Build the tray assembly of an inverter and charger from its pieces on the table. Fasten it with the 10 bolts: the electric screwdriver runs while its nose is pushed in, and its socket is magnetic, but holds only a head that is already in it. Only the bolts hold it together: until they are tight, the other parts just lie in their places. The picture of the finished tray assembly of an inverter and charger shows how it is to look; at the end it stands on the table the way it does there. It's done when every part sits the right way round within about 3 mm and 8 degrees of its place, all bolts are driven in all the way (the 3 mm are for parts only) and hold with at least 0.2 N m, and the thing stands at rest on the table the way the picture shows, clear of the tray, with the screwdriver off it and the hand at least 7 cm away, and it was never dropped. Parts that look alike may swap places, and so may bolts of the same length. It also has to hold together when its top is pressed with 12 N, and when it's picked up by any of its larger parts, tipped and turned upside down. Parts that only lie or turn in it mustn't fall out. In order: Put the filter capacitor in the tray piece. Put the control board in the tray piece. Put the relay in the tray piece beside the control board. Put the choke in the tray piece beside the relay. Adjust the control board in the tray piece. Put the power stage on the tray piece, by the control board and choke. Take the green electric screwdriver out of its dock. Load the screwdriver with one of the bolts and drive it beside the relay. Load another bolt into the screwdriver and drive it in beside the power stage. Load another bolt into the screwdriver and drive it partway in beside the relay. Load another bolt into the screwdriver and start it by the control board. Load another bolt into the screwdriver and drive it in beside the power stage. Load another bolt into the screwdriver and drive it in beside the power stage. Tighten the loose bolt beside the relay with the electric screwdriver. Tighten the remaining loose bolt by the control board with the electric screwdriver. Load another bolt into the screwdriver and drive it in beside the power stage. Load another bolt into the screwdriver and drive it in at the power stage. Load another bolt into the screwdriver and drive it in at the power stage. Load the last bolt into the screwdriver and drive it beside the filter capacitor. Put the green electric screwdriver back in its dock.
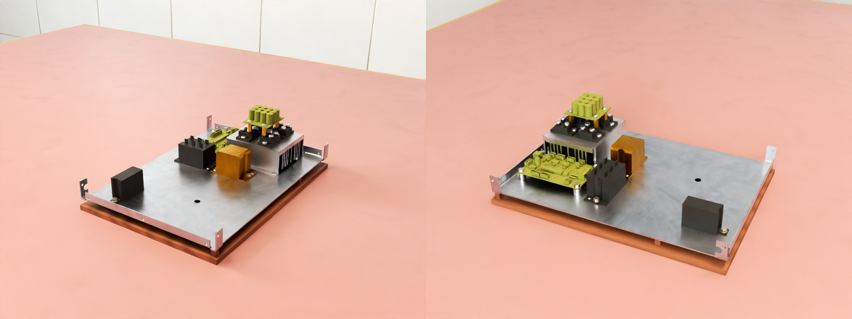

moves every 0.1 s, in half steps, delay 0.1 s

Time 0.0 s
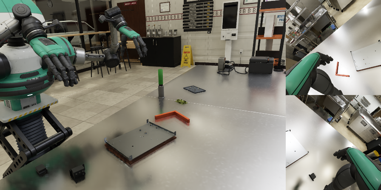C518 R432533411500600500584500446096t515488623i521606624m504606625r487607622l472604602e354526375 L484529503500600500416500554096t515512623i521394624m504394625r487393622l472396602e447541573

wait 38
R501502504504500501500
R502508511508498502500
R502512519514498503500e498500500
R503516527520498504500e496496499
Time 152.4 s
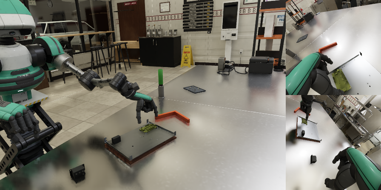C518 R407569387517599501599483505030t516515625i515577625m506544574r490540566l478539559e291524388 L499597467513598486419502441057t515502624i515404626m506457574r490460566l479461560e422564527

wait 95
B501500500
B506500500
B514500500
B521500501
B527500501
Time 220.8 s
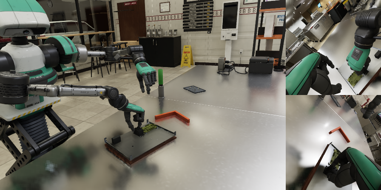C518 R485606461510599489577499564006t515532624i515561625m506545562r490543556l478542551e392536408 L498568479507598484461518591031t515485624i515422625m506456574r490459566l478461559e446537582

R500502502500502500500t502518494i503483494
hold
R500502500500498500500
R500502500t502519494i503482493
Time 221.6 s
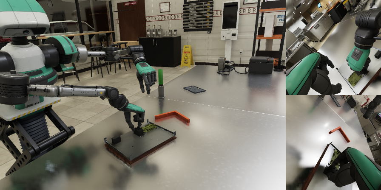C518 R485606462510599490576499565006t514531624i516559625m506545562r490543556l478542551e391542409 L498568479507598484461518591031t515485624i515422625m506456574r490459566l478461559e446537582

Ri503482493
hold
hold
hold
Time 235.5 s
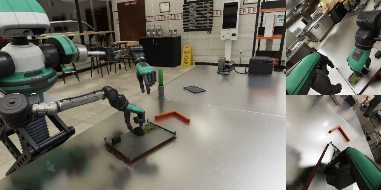C518 R485607461510599489579499562019t515523624i515571626m506544570r490540565l478539559e387558413 L498568479507598484461518591031t515485624i515422625m506456574r490459566l478461559e446537582

R498484502t500499500m500500502
R498474502m500500502
R498460502m500500502
R498450500
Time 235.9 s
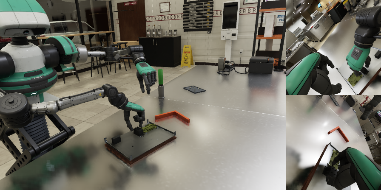C518 R485602461510599489579499562020t515522624i515571626m507544573r490540566l478539560e387557412 L498568479507598484461518591031t515485624i515422625m506456574r490459566l478461559e446537582

R500454500m500500502
R500464502
R500478502
R500490500
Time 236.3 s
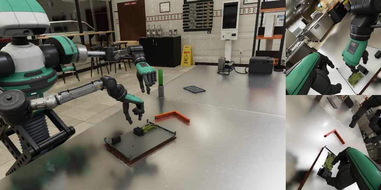C518 R484594461510599489579499562020t515522624i515571626m507544574r490540566l478539560e388554411 L498568479507598484461518591031t515485624i515422625m506456574r490459566l478461559e446537582

hold
hold
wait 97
R495498497
R486500489500498500500
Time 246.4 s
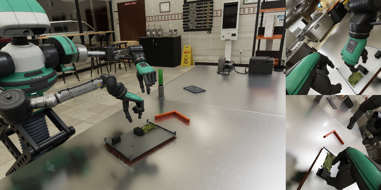C518 R484594461510599489579499562020t515522624i515571626m507544575r490540566l478539560e388554410 L498568479507598484461518591031t515485624i515422625m506456574r490459566l478461559e446537582

R469502473t500499500i500501500
R450502455500496500500t500499500i499500500
R435502440500494500500i500501500e442508435
R424504430500492502500
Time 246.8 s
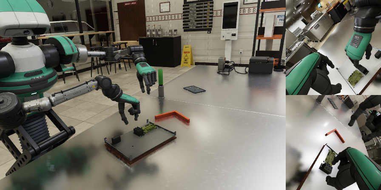C518 R477594455511599489577499564021t515521624i515572626m507544575r490540566l478539560e380556401 L498568479507598484461518591031t515485624i515422625m506456574r490459566l478461559e446537582

R419506426500492502500t500499500i500501500
R417506428502492502500t500499500i500500499
R419504428502494502500t500498500i500502500
R421502429500494502500t500499500i500501500
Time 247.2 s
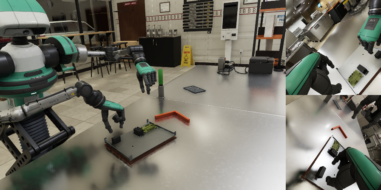C518 R461595439511599489574499568022t515521624i515572625m507544575r490540566l478539560e363558387 L498568479507598484461518591031t515485624i515422625m506456574r490459566l478461559e446537582

R421502427500492502500t500498500i500502500
R419504426502492502500t500499500i500501500e410482459
R419506426502492502500t500498500i500502500
R419506425500492502500t500499500i500501500
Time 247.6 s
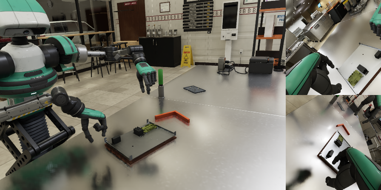C518 R442596422511599490570499572025t515519624i515575625m507544575r490540566l478539560e344555379 L498568479507598484461518591031t515485624i515422625m506456574r490459566l478461559e446537582

R421506427500492502500t500499500i500501500
R421506429502492502500
R421506429502494502500t500498500i500501500
R420506423500494502500t501499500
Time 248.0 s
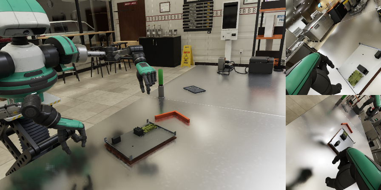C518 R426598407511599491566500575027t515518624i515576625m507544575r490540566l478539560e325549375 L498568479507598484461518591031t515485624i515422625m506456574r490459566l478461559e446537582

R420506423500492502500t501498500i500502500
R420506423500492502500t500499500i500501500
R419506425502492502500t500499500i500501500
R421506427502494502500
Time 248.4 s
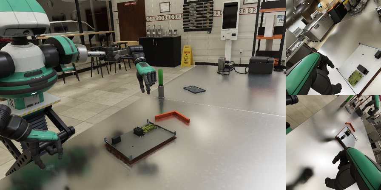C518 R409599391511599491562500579029t515516624i515577625m507544575r490540566l478539560e309540376 L498568479507598484461518591031t515485624i515422625m506456574r490459566l478461559e446537582

R423506427500494500500
R421506427500492500500
R421504427500492502500
R425502428500492502500
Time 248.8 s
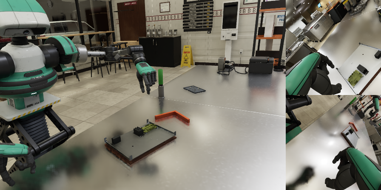C518 R393600376511599492557500582029t515516624i515577625m507544575r490540566l478539560e299531378 L498568479507598484461518591031t515485624i515422625m506456574r490459566l478461559e446537582

R430504433500494502500
R435504440500494502500
R448504453
R464502468500496500500
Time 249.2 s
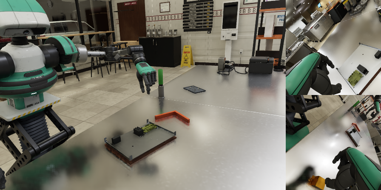C518 R381601364511599492554500584029t515516624i515577625m507544575r490540566l478539560e295526380 L498568479507598484461518591031t515485624i515422625m506456574r490459566l478461559e446537582

R479502482
hold
R500500500500500502500
hold
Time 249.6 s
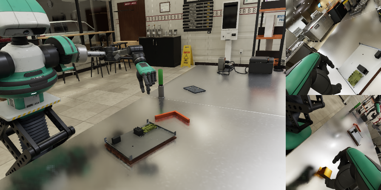C518 R378601360512599492553500585029t515516624i515577625m507544575r490540566l478539560e295525380 L498568479507598484461518591031t515485624i515422625m506456574r490459566l478461559e446537582

hold
hold
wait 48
R500502498
R503510496
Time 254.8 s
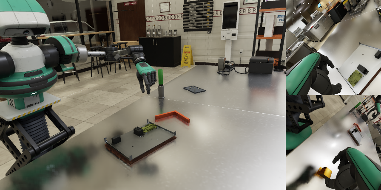C518 R378601360511599492553501585029t515516624i515577625m507544575r490540566l478539560e295525380 L498568479507598484461518591031t515485624i515422625m506456574r490459566l478461559e446537582

R505520495502502500500
R507530495
R507536497
R504532499
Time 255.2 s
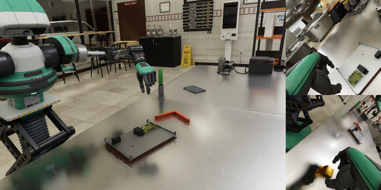C518 R379608360511599493554500584029t515516624i515577625m507544575r490540566l478539560e297529379 L498568479507598484461517591031t515485624i515422625m506456574r490459566l478461559e446537582

R502524498
R500516498
hold
R500502500
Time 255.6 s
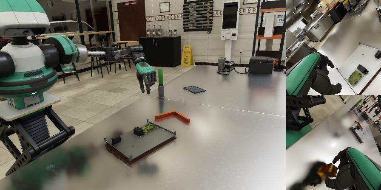C518 R380611359511599493554500584029t515516624i515577625m507544575r490540566l478539560e298531379 L498568479507598484461518591031t515485624i515422625m506456574r490459566l478461559e446537582

R500500500
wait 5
Rt500502500i500499500
Rt500505500i500495500
Rt500505500
Rt500505500i500495500
Rt500504500i500496500
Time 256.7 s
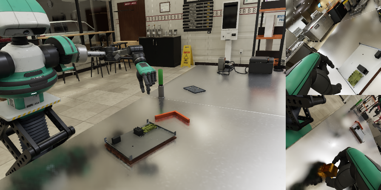C518 R380611359511599493554500584022t515521624i515573625m507544575r490540566l478539560e298531379 L498568479507598484461518591031t515485624i515422625m506456574r490459566l478461559e446537582

Rt500504500i500496500
Rt500504500i500496500
Rt500504500i500496500
Rt500505500i500496500
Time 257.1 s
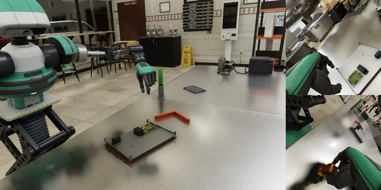C518 R380611359511599493554500584015t516525625i515568625m507544575r490540566l478539560e298531379 L498568479507598484461518591031t515485624i515422625m506456574r490459566l478461559e446537582

Rt500505500i500495500
Rt500502500i500495500
Rt500506498i501494498m500500499
Rt501515495i502486495m500500497r500501498l501500497
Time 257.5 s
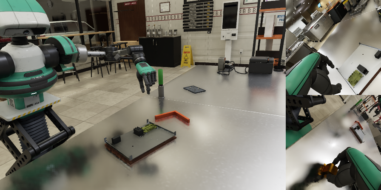C518 R380611359511599493554500584011t515528625i515565626m507544574r490540566l478539560e298531379 L498568479507598484461518591031t515485624i515422625m506456574r490459566l478461559e446537582

Rt502523492i503479492r500500497
Rm500500497r500500497
Ri504479493m500500497r500500497l501500497
Rm500500497r500500497
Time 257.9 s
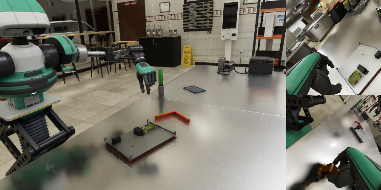C518 R380611359511599493554500584009t516530624i516564625m507544570r490540562l480539555e298531379 L498568479507598484461517591031t515485624i515422625m506456574r490459566l478461559e446537582

Rm500500497r500500497l500500498
Ri502479492m500500497r500501497l500500498
Rm500500497l500500498
Rm500500497r500501497l500501498
